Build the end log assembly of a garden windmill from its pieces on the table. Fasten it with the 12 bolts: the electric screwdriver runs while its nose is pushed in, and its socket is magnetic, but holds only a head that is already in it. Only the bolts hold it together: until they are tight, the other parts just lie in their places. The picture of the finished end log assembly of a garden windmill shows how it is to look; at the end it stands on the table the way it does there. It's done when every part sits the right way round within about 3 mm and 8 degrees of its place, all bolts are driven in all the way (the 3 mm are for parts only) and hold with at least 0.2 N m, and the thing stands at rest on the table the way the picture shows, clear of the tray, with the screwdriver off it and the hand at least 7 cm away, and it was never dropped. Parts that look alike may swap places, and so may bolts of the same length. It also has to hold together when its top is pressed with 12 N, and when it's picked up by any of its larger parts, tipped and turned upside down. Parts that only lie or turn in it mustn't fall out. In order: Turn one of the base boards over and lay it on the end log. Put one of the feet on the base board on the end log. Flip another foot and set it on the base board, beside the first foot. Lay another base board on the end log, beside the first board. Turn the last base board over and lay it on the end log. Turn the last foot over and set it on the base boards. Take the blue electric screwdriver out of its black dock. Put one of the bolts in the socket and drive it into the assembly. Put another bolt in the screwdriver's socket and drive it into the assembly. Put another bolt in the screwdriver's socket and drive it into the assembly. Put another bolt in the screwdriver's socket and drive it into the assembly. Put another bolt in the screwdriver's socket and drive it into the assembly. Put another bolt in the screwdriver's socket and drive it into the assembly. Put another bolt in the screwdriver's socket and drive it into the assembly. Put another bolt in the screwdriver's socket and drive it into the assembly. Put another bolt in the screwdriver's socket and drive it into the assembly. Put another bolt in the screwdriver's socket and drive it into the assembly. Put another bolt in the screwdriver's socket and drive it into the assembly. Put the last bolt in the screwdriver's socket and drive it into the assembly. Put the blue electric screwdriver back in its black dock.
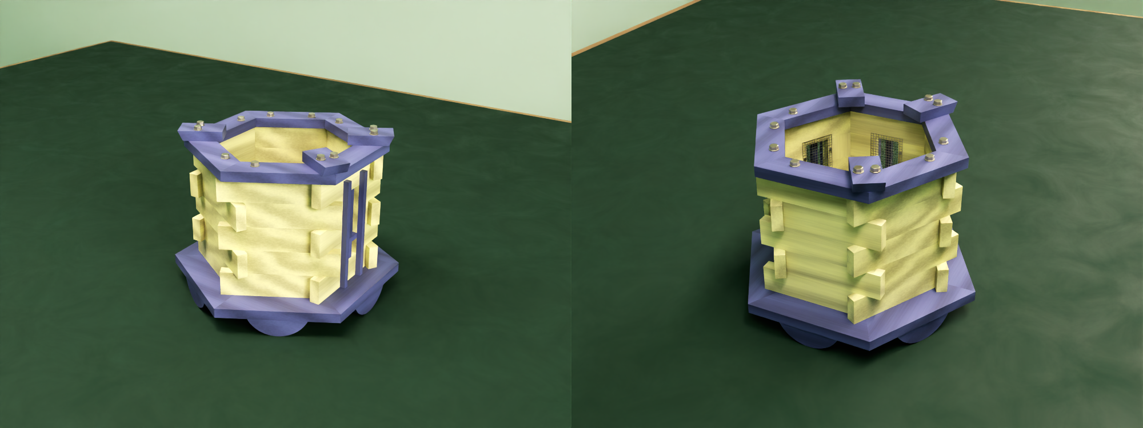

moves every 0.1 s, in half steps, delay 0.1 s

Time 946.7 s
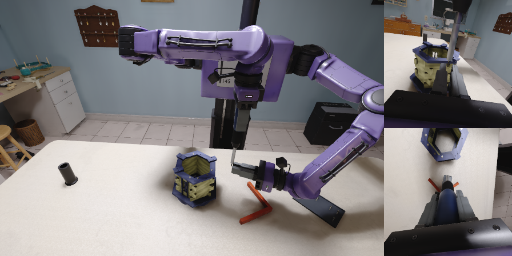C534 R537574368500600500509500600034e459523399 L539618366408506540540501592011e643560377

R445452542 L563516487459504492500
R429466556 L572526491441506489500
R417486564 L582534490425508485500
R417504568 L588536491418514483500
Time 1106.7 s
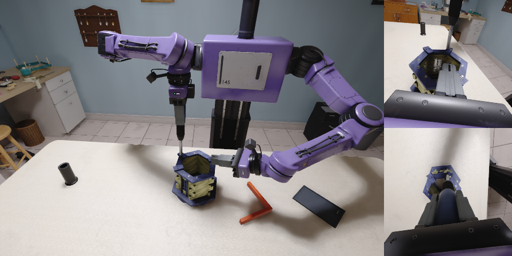C534 R492581384500600500509500600034e426531436 L520613371413527541543501590002e641577382

L498526500e491518509
L500518498
R500506500
R500508500 L502506498
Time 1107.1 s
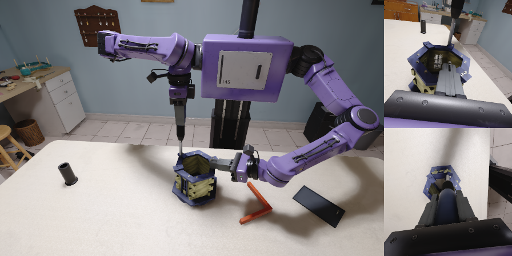C534 R492581384500600500509500600034e426531436 L519618371412526541542500591002e640580384

hold
R500510498
hold
R502510498
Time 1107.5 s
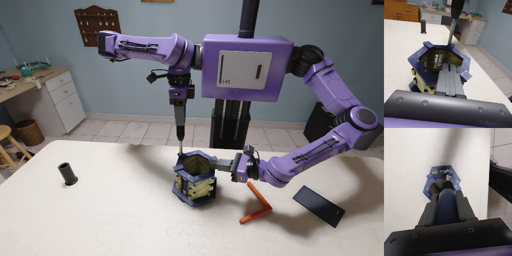C534 R492582384500600500509500600034e426531436 L519618371412526541542500591002e639581384

R502510498
R500510498
R500510498
hold
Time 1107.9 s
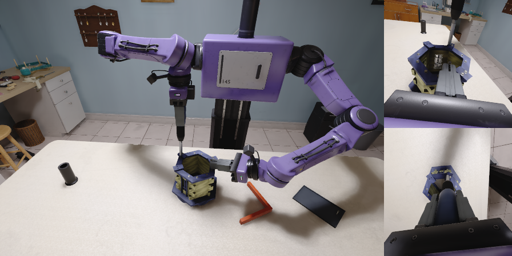C534 R492582384500600500509500600034e426531436 L519618371412526541542500591002e639581384

hold
hold
hold
R500508498
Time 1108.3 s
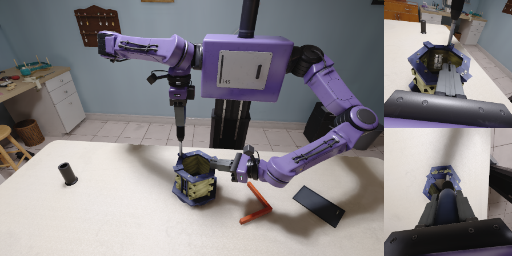C534 R492582384500600500509500600034e426531436 L519618371412526541542500591002e639581384

hold
hold
hold
hold
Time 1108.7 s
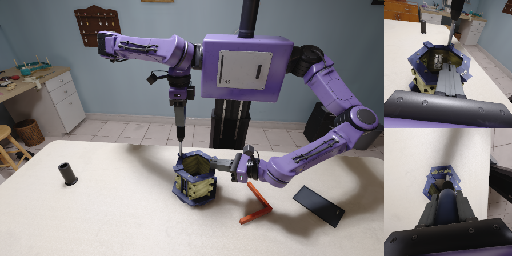C534 R492582384500600500509500600034e426531436 L519618371412526541542500591002e640581384

hold
hold
hold
hold
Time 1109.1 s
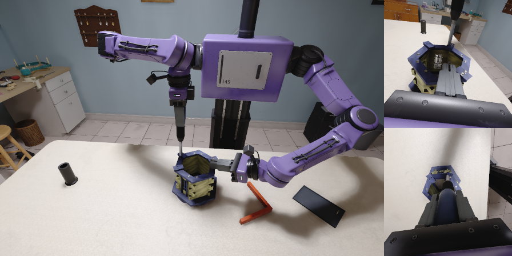C534 R492582384500600500508500600034e426531436 L519618371412526541542500591002e640581384

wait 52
L502506498
R500506498 L500508498
R500504498
R500496498
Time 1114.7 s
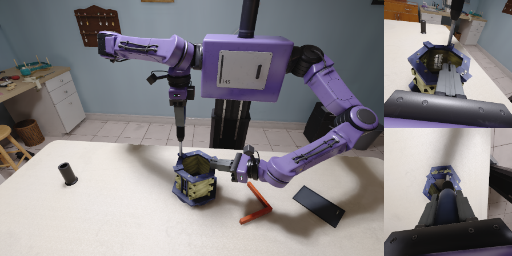C534 R492582384500600500509500600034e426531436 L519618371412525541542500591002e639581384

R502486498
R503470496 L500506500
R507454495 L500502500
R522442491 L502492498
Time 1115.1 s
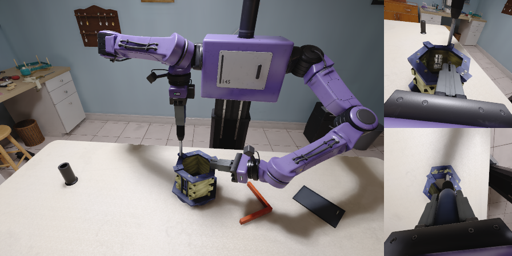C534 R492581384500600500509500600034e426531436 L519618371412525541543500591002e639581384

R538446488 L506480499500502498500
R566464480 L519464497502508500500
R589480475 L537456496501514504500
R606494470e559482406 L560468491503522507500
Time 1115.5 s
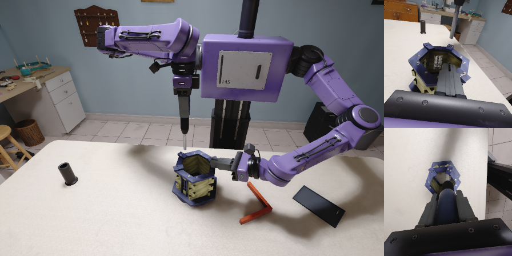C534 R497572383501600500509500600034e429526431 L520615370413526542543500590002e640579383

R612500467 L577488487505528509500
R613500465 L579516488507530509500e503512507
R611498464 L571532488505526509500
R608496468 L549538495503520507500
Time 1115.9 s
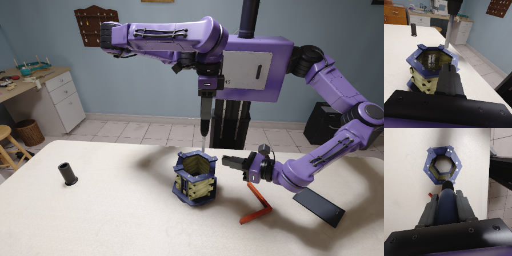C534 R515572377501600500509500600034e439523416 L531612368418522554555500584002e643577383

R604496469 L531530499
R591500473 L514518500
R576502477 L506510501500502500500
R555504482
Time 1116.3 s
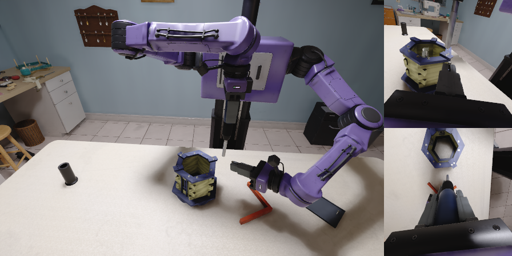C534 R532571372501600500509500600034e453521404 L537617368423518561562501579002e642579384

R536502487
R519502495
hold
hold
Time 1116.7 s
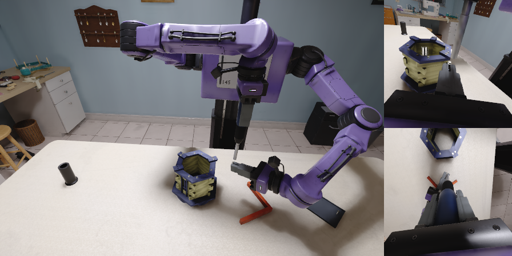C534 R540572369501600500509500600034e460521400 L538618368423518561562500578002e642579384

hold
hold
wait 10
R496500499
R492504499
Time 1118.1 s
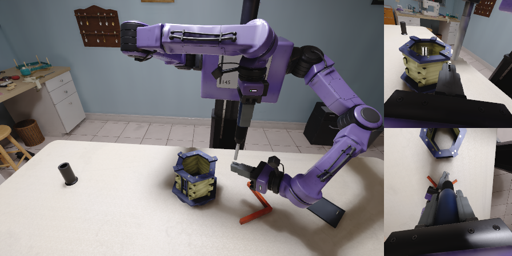C534 R540572370501600500509500600034e460521400 L538618368423518561562500578002e642579384

R490510498
R490516498
R494516499 L500498500
R496516497
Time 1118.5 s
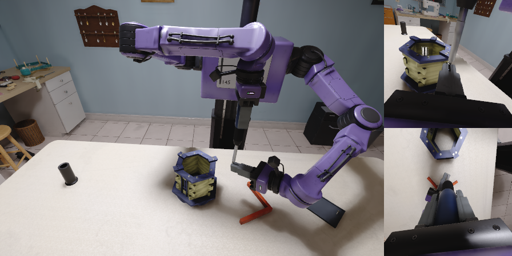C534 R538574369501600500509500600034e459522400 L538618368423518561562500578002e642579384

R500514500
R502516502
R502516502 L500496502505500507500
R502514502 L498494502510500512500
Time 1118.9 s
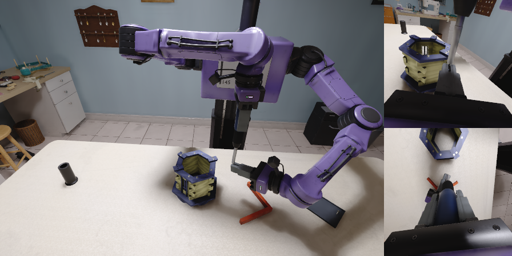C534 R538576369501600500509500600034e459523400 L538618368423519561562500578003e642579384

L498494502514500516500
L498494502515500519500
R500500502 L498494502512500516500
R500496502
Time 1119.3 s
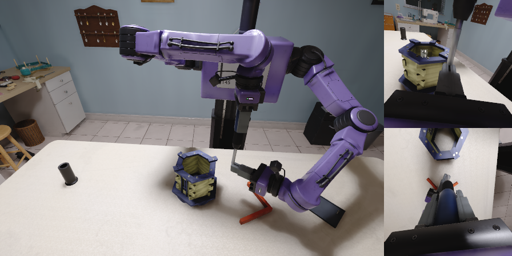C534 R538577369501600500508500600034e459523399 L538618368422509562563500578002e640582385

hold
R500498502
L500498500
hold
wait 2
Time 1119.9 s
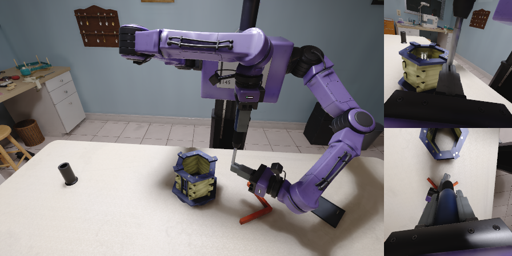C534 R538577369501600500509500600034e459523400 L537618368422506562562500578002e639583385

hold
hold
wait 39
L500498500500500500515
R502500502 L500498500500500500509
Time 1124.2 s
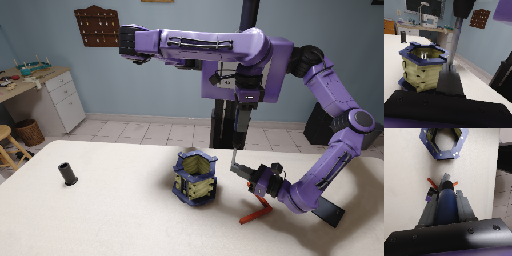C534 R538577369501600500509500600034e459523400 L537618368422506562562500578007e639583385

R502496500
R502490500
R502486500 L502500498
R500478502 L509500493
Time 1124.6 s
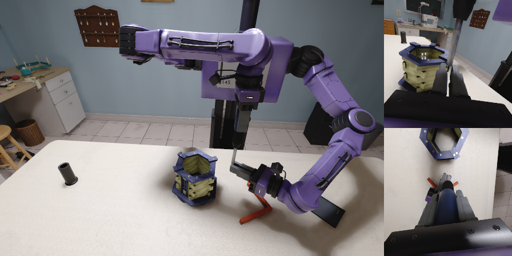C534 R538577369501600500509500600034e459523400 L537618368422506562563500578011e639583385

R488472502 L522504485496500499500
R469466501 L542508478486500500500e519494505
R443470501 L562516475467502501500
R415480501 L581526474447502502500
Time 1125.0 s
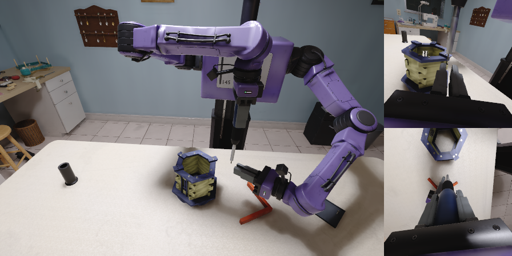C534 R536572369501600500509500600034e458522401 L542618365422508562563503578011e640582385

R391492502 L595536476429506501500
R374502501 L607544478417510500500e577468528
R370506501 L612546481411516497500
R370506501 L616544479411522497500
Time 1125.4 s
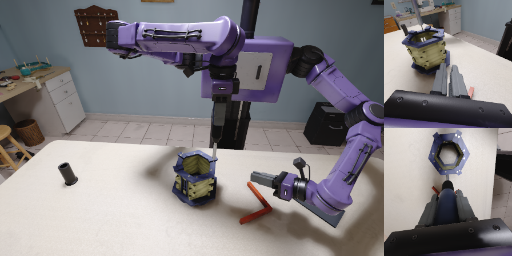C534 R518571369502600500509500600034e446522410 L557624361424532557565533568011e650578388

R378504502 L617542477412528495503e569466539
R388502505 L617540473414534491500
R406504508 L618542471417538489500
R428510505 L620542470419542486500
